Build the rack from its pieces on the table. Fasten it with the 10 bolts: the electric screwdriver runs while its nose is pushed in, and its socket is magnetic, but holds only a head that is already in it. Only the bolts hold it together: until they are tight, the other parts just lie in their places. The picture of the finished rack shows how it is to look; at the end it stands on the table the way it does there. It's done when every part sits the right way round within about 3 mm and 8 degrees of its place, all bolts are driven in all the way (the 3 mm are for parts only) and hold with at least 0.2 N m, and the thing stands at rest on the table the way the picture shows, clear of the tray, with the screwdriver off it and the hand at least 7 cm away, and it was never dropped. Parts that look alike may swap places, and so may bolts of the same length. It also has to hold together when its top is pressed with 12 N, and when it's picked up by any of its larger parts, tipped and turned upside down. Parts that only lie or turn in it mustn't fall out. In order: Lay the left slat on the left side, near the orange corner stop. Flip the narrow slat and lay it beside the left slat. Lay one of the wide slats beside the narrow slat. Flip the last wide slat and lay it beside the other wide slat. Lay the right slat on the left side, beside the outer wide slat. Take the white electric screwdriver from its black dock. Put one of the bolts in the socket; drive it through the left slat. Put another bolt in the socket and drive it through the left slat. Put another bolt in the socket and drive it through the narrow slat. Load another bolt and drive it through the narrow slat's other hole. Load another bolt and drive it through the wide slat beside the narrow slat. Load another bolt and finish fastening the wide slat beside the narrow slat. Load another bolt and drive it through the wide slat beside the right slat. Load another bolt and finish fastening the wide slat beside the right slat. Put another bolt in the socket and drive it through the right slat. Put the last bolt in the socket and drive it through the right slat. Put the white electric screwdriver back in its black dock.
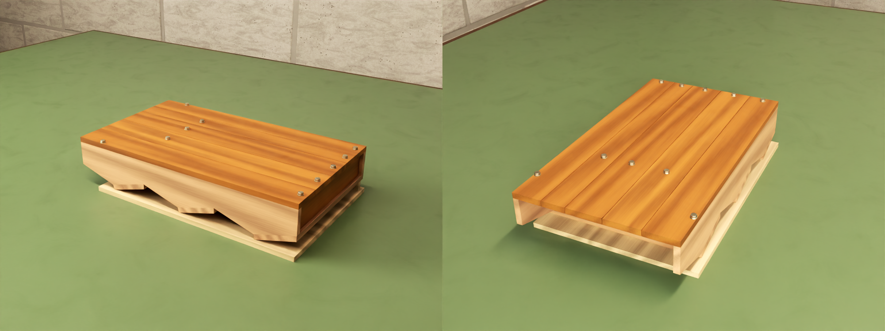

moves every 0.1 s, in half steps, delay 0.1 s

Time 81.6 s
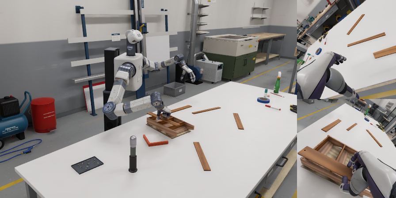C518 R531676658489598519579497561016t517526607i517569608m506545563r490543556l478542551e445656648 L603648825500600500417500556096t515512623i521394624m504394625r487393622l472396602e531634893

R497538503503498503500
R498526501501500502500
R500516500
R500508500
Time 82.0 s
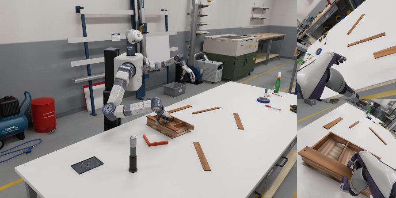C518 R530683658487597520579498562016t517526607i517569608m506545563r490543556l478542551e445658650 L603648825500600500417500556096t515512623i521394624m504394625r487393622l472396602e531634893

R500504500
hold
Ri503484492
hold
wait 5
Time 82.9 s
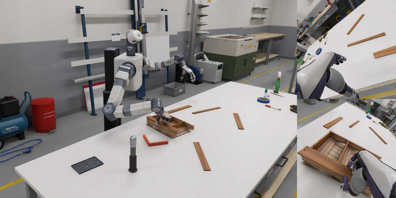C518 R531683658487597520579498561016t517526607i517569608m506545563r490543556l478542551e444659651 L603648825500600500417500556096t515512623i521394624m504394625r487393622l472396602e531634893

hold
hold
hold
hold
Rt500517492
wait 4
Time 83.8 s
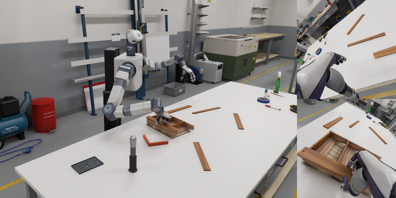C518 R531683658487597520579498561016t516526607i517569608m506545563r490543556l478542551e444659651 L603648825500600500417500556096t515512623i521394624m504394625r487393622l472396602e531634893

Rt502517492
R500502500t502516493i503485493
Rt501508497i502492497
Rt499500500i499500500
Rt499497500i499502500
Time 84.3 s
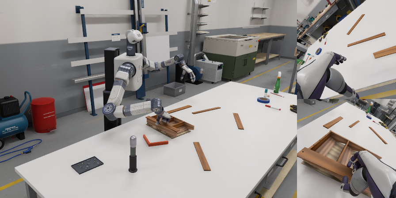C518 R531684658487597520579498561016t516526607i518569608m506545563r490543556l478542551e444659651 L603648825500600500417500556096t515512623i521394624m504394625r487393622l472396602e531634893

Rt499496501i499504500
Rt500497500
Ri500501500m500499504r500498502l500499501
Rt501499499m500498507r500499504l501498505
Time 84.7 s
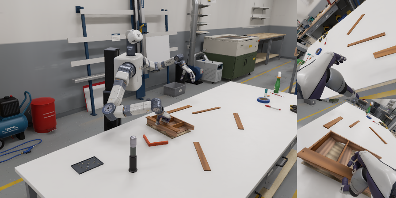C518 R531684658487597520579498561022t515522607i517573608m506545563r490543556l478542551e444659651 L603648825500600500417500556096t515512623i521394624m504394625r487393622l472396602e531634893

Rm500498507r500499503l500499503
Rm500500506r500499506l501499505
Rm500501504l501499504
R500500500501500498500m500501503r500500504
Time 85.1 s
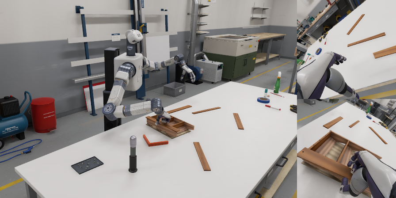C518 R531684658487597520579498561021t516522606i517572608m506543572r490540562l479540557e444659651 L603648825500600500417500556096t515512623i521394624m504394625r487393622l472396602e531634893

Rm500500502r500500502
R500498500507500490500r500500502l500500501
R499498498513500482500
R500498500519500478500
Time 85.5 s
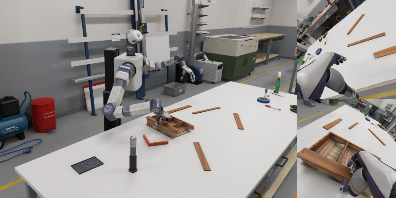C518 R531683658491597523579492561021t516522606i517572608m506543574r490540566l479539559e444660652 L603648825500600500417500556096t515512623i521394624m504394625r487393622l472396602e531634893

R501498502517500478500
R506498505514500483500
R508498506
R508500506
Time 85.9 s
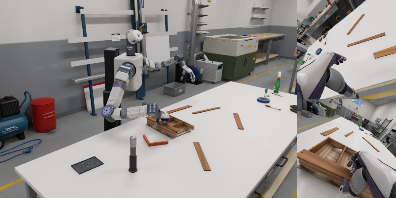C518 R532683659504594534577476559021t516522606i517572608m506543574r490540566l479539559e442665657 L603648825500600500417500556096t515512623i521394624m504394625r487393622l472396602e531634893

R506500507
R506500505
Rt501500500
hold
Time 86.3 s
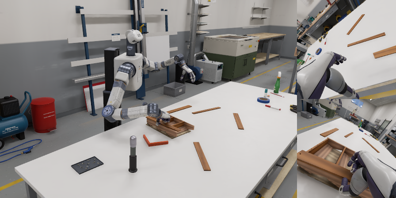C518 R533683660504594534577476560022t516521607i517572608m506543574r490540566l479539559e443665657 L603648825500600500417500556096t515512623i521394624m504394625r487393622l472396602e531634893

R495498497
R494490495
R494480495
R499466498
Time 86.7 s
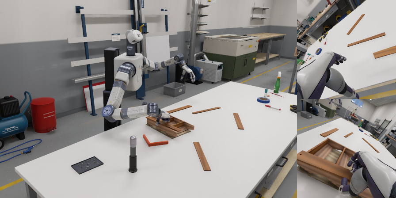C518 R532682660504594534577476559022t517521607i517572608m506543574r490540566l479539559e443665657 L603648825500600500417500556096t515512623i521394624m504394625r487393622l472396602e531634893

R502454501
R503450503
R503454503
R502470501
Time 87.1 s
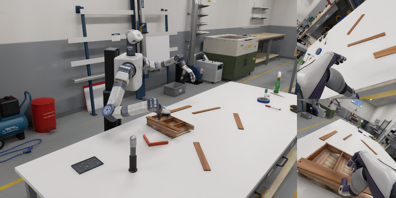C518 R533673660504594534577476560022t517521607i517572608m506543574r490540566l479539559e444663655 L603648825500600500417500556096t515512623i521394624m504394625r487393622l472396602e531634893

R502486501
hold
R500500500
hold
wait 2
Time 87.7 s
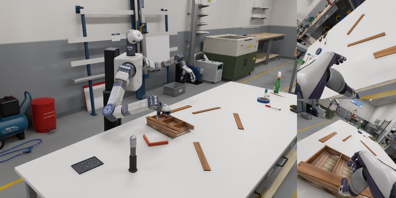C518 R533670660504594534577476559022t517521607i517572608m506543574r490540566l479539559e445661653 L603648825500600500417500556096t515512623i521394624m504394625r487393622l472396602e531634893

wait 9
R504500499499502498500t500502499i500498499
R510500497499508498500t500507498i501493498m500500498r500500498l500500499
R521500494499518498500t501513496i502488495m500500497r500500497l500500497
R535502490498532499500t501516495i502485494m500500497r500500497
R546504487497542497500t500496502i499504503m500500502r500500502l500500502
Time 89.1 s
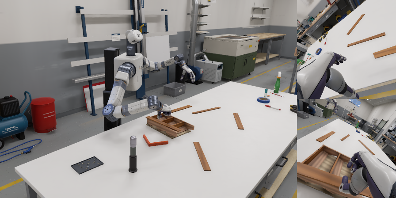C518 R535670659506594533580475555011t517528605i518565605m506543572r490540564l479539558e445662654 L603648825500600500417500556096t515512623i521394624m504394625r487393622l472396602e531634893

R556504484497552497500m500500502r500500502l500500502
R562504484495556497500i498510504m500500502r500500502l500500502
R564504485495558497500m500500501
R563502486495556497500
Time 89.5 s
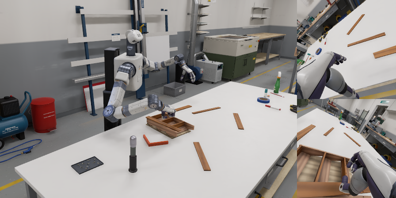C518 R546671656517595527593475528016t517525606i517569608m506543573r490540566l479539559e445665656 L603648825500600500417500556096t515512623i521394624m504394625r487393622l472396602e531634893

R556502486495552497500
R546502487496544499500
R535504490498532499500
R521502494498518499500
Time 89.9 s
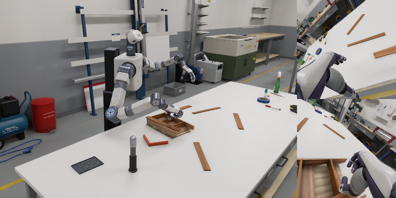C518 R557672653526595517597475495017t517524606i517570608m506543574r490540566l479539559e449668659 L603648825500600500417500556096t515512623i521394624m504394625r487393622l472396602e531634893

R510502497
hold
hold
hold
hold
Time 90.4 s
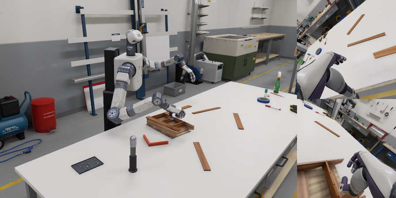C518 R560672652528595514596474488017t517524606i517570608m506543574r490540566l479539559e451669659 L603648825500600500417500556096t515512623i521394624m504394625r487393622l472396602e531634893

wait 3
B501502497
B504507490
B509515478
B514524466
B517533454
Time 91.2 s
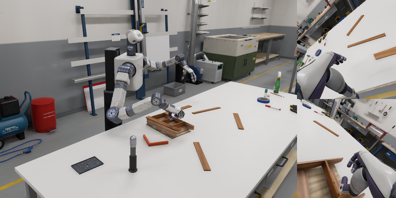C518 R558672651528595513595474485017t517524606i517570608m506543574r490540566l479539559e450669662 L606647823500600500419500559096t515512623i521394624m504394625r487393622l472396602e537634893

B520541444
B522547436
B523555429
R502500501 B521560423
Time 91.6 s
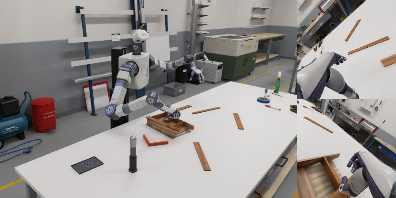C518 R551672651530595509592474471017t517524606i517570608m506543574r490540566l479539559e445669678 L625647814500600500429500570096t515512623i521394624m504394625r487393622l472396602e567634894

B519564420
B516566419
B512568419
B507566421
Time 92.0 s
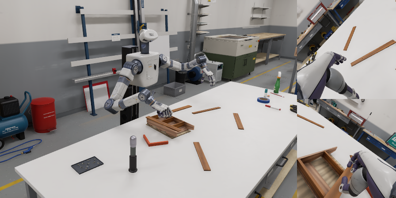C518 R537672658531595502583474451017t517524606i517570608m506543574r490540566l479539559e440669708 L646648799500600500447500585096t515512623i521394624m504394625r487393622l472396602e608634890

B503563424
B500557430
B498550438
B496542447
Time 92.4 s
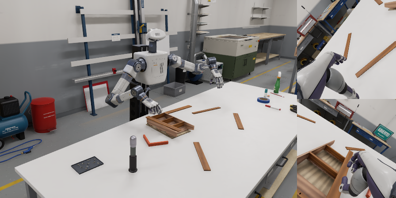C518 R520672673531595494569474432017t517524606i517570608m506543574r490540566l479539559e438670748 L660648784500600500469500595096t515512623i521394624m504394625r487393622l472396602e647634880

B494533458
B495524469
B497515481
hold
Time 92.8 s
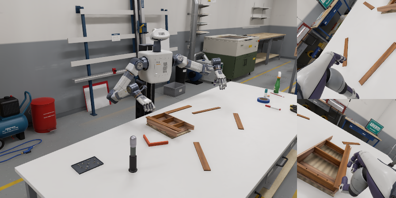C518 R512671683530595491561474425017t517524606i517570608m506543574r490540566l479539559e438670762 L662648778500600500479500598096t515512623i521394624m504394625r487393622l472396602e657634876

hold
hold
hold
hold
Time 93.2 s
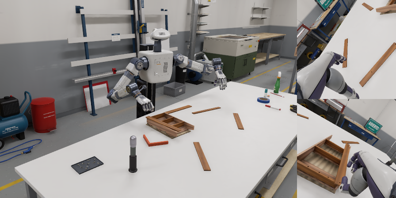C518 R511672683530595491560474424017t517524606i517570608m506543574r490540566l479539559e438669764 L662648777500600500480500598096t515512623i521394624m504394625r487393622l472396602e659634876

hold
hold
hold
hold
hold
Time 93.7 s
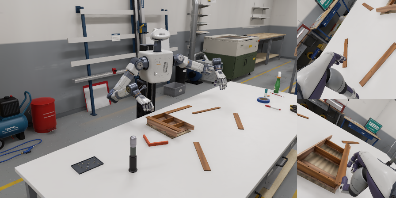C518 R511672683529595491560474425017t517524606i517570608m506543574r490540566l479539559e438669764 L663648777500600500480500598096t515512623i521394624m504394625r487393622l472396602e659634876

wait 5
R499504502
R496510507500502500500
R495522510500504500500
R496534507
R499540502
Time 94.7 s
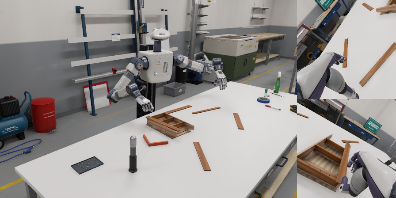C518 R510674684529595490559474424017t517524606i517570608m506543574r490540566l479539559e438670767 L663648777500600500480500598096t515512623i521394624m504394625r487393622l472396602e659634876

R499540498
R499532498
R500522500
R502514499
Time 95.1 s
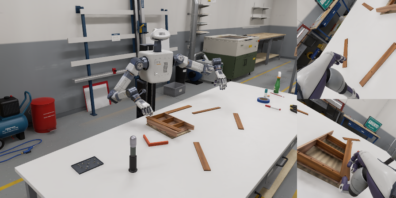C518 R510681685529595490559474423017t517524606i517570608m506543574r490540566l479539559e439672770 L663648777500600500480500598096t515512623i521394624m504394625r487393622l472396602e659634876

R505508496
hold
R505500494
hold
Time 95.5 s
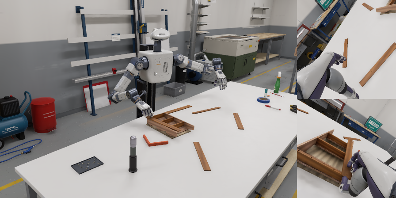C518 R510683684529595490559474423017t517524606i517570608m506543574r490540566l479539559e439673771 L663648777500600500480500598096t515512623i521394624m504394625r487393622l472396602e659634876

R503500497
R502498499
R499492502
R497480505
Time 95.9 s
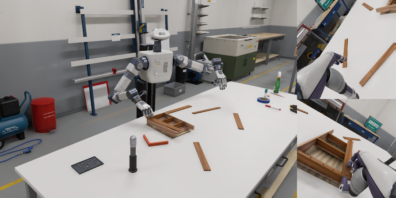C518 R511683684529595490559474423018t517524607i517570608m506543574r490540566l479539559e440673770 L663648777500600500480500598096t515512623i521394624m504394625r487393622l472396602e659634876

R497468503
R498458501
R500454500
R501460502
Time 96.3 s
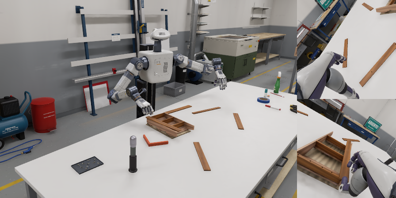C518 R510677684529595490559474423018t517524607i517570608m506543574r490540566l479539559e438671768 L663648777500600500480500598096t515512623i521394624m504394625r487393622l472396602e659634876

R502468501
R502478501
hold
hold
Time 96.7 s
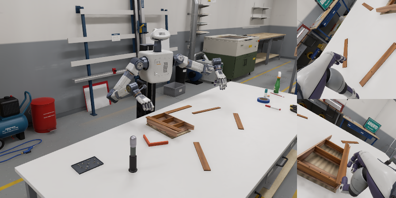C518 R511671685529595490559474424018t517524607i517570608m506543574r490540566l479539559e438669765 L663648777500600500480500598096t515512623i521394624m504394625r487393622l472396602e659634876

hold
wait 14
R502500501500496500500
R507500504500490500500
R517500510500480500500
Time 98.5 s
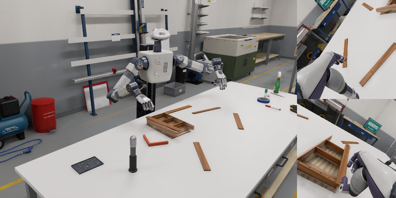C518 R511671685530595491561474425018t517524607i517570608m506543574r490540566l479539559e437669765 L663648777500600500480500598096t515512623i521394624m504394625r487393622l472396602e659634876

R529500514500466500500
R542502521500452500500e505486467
R549502525502444499500
R556502529502438499500
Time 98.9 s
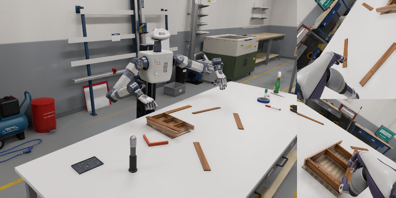C518 R517671688531595498577474442018t517524607i517570608m506543574r490540566l479539559e437667761 L663648777500600500480500598096t515512623i521394624m504394625r487393622l472396602e659634876

R556502529500436500500
R558502529500434500500
R558502529500434500500e554494441
R560502528502436499500
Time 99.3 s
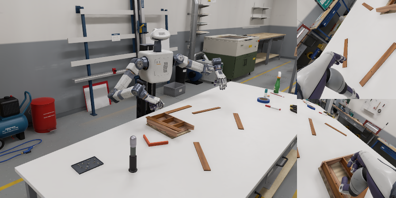C518 R528671695528595512595475480018t517524607i517570608m506543574r490540566l479539559e442664750 L663648777500600500480500598096t515512623i521394624m504394625r487393622l472396602e659634876

R560504528502436499500
R558502527500440500500
R553500524500446500500
R541500519500458500500
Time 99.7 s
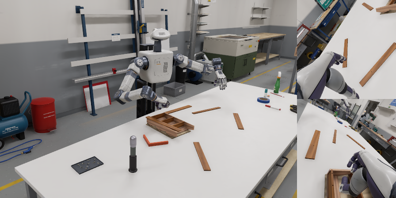C518 R540672701521595522595475520018t517524607i517570608m506543574r490540566l479539559e456662739 L663648777500600500480500598096t515512623i521394624m504394625r487393622l472396602e659634876

R529502514502470499500
R515502508500482500500
hold
hold
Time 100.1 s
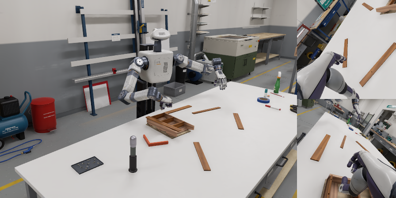C518 R544672703516595526589475538018t517524607i517570608m506543574r490540566l479539559e465661734 L663648777500600500480500598096t515512623i521394624m504394625r487393622l472396602e659634876

hold
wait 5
B501496502
B503487507
B507475514
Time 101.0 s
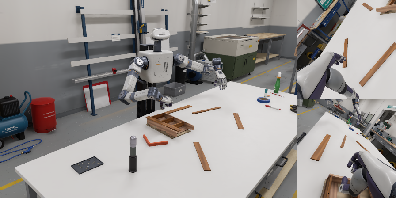C518 R544672703516595526589475538018t517524607i517570608m506543574r490540566l479539559e465661733 L663648777500600500480500598096t515512623i521394624m504394625r487393622l472396602e659634876

B510462520
B511451525
B512443530
B513437533
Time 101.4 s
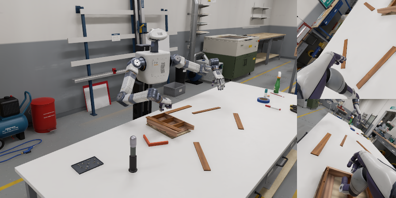C518 R542672694514595527587475543018t517524607i517570608m506543574r490540566l479539559e460661720 L656648774500600500475500597096t515512623i521394624m504394625r487393622l472396602e646634872

R500500500 B512434535
B510433535
B508435534
B506440532
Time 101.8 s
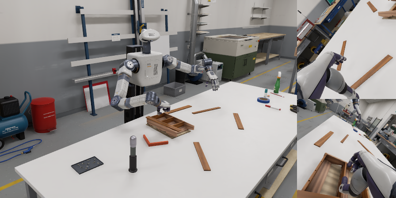C518 R536672677512595528582475551018t517524607i517570608m506543574r490540566l479539559e452661695 L641648768500600500465500594096t515512623i521394624m504394625r487393622l472396602e622634865

B504447528
B502456523
B501466517
B500478512
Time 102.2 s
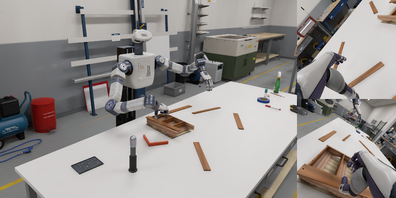C518 R530672665510595529578475558018t517524607i517570608m506543574r490540566l479539559e446661675 L628648763500600500458500591096t515512623i521394624m504394625r487393622l472396602e601634859

B500491505
R503500503500500500500
hold
hold
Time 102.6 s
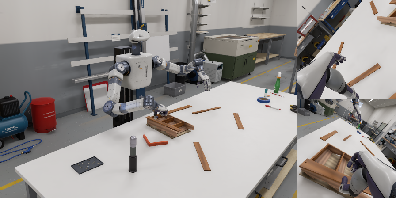C518 R529672662509595529576475559018t517524607i517570608m506543574r490540566l479539559e444661671 L624648762500600500456500590096t515512623i521394624m504394625r487393622l472396602e596634857

hold
hold
hold
hold
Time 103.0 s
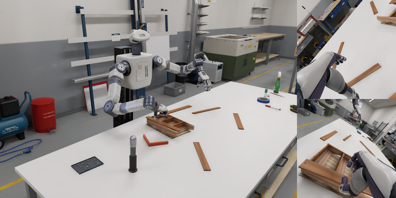C518 R529672662509595529576474559018t517524607i517570608m506543574r490540566l479539559e444661671 L625648763500600500456500590096t515512623i521394624m504394625r487393622l472396602e596634857

hold
hold
hold
hold
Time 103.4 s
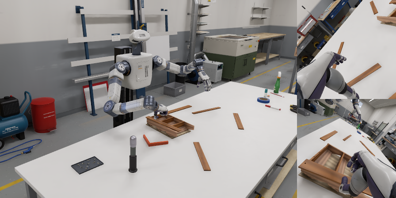C518 R529672662509595529576475559018t517524607i517570608m506543574r490540566l479539559e444661671 L625648763500600500456500590096t515512623i521394624m504394625r487393622l472396602e596634857

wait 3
R500504500
R499512502
R497524505
R499536502
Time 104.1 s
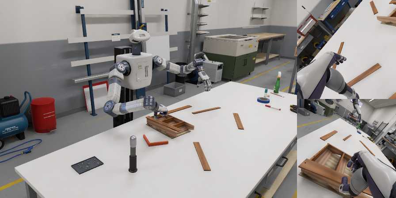C518 R529673662509595529577475559018t517524607i517570608m506543574r490540566l479539559e444661671 L625648763500600500456500590096t515512623i521394624m504394625r487393622l472396602e596634857

R501540502
R500538500
R501530502
R502522501500502500500
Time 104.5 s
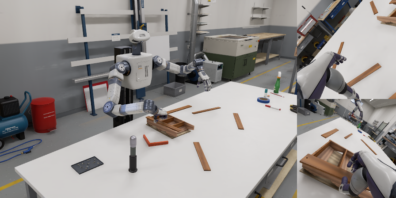C518 R529680662509595529576474559018t517524607i517570608m506543574r490540566l479539559e443664673 L625648763500600500456500590096t515512623i521394624m504394625r487393622l472396602e596634857

R503514503
R505506503
R506500505
R507498504
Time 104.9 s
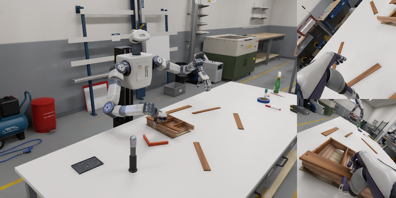C518 R529683663509595529577475559018t517524607i517570608m506543574r490540566l479539559e443665674 L625648763500600500456500590096t515512623i521394624m504394625r487393622l472396602e596634857

hold
hold
R499498498
R494494495
